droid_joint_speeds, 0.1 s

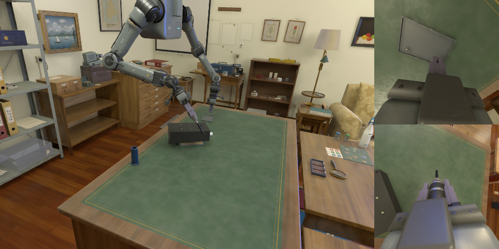R joints -35 19 -2 119 3 -43 -13, 367 -320 304, 66 -9 -75, 32 -87 38, 37. L joints 5 43 -45 58 -41 -24 -90, 255 437 61, -8 -1 -100, -34 94 1, 2. Torso joints 737. Base. Camera 783 -1431 750, -34 85 -40, 92 39 5

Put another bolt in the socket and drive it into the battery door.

[-0.10, -0.01, -0.25, 0.00, -0.34, 0.28, 0.08, 0.71, -0.07, -0.16, 0.43, 0.05, -0.28, -0.29, 1.08, 1.00, 0.000, 0.000, 0.000, 0.00]
